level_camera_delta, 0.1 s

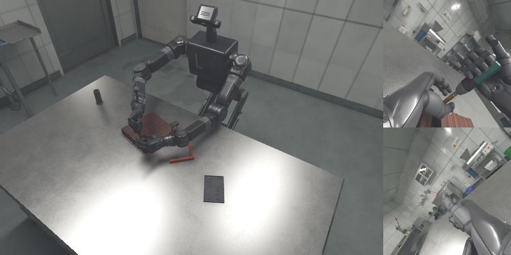R -220 832 910, 70 -1 -71, -71 -2 -70, 0, tips 65 95 79, 22 45 70, 5 43 69, -12 42 69, -29 45 70. L -265 960 952, -84 14 52, 53 0 85, 22, tips 15 -29 125, 23 -66 125, 6 -66 125, -10 -40 66, -21 -39 59. Base. Camera 1059, 0 68 73, 100 -1 0

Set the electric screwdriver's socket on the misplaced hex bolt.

R502500504500490500500t500501500i500501498m500500497r499501499l500500499 L500500500500500500499t500500500i500500500m500500500r500500500l500500499 B500500500
